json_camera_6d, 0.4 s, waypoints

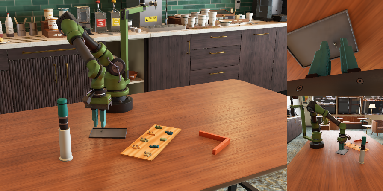R -180 115 1504, 1 94 33, -98 -6 20, 21. Camera 605, 0 -95 -30
{"arm": {"position": [-0.180, 0.115, 1.504], "rotation": [-0.209, 0.324, -0.923, -0.978, -0.058, 0.201], "gripper": 0.021}}

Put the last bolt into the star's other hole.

{"arm": {"position": [-0.178, 0.126, 1.508], "rotation": [-0.169, 0.331, -0.928, -0.986, -0.050, 0.162], "gripper": 0.008}}
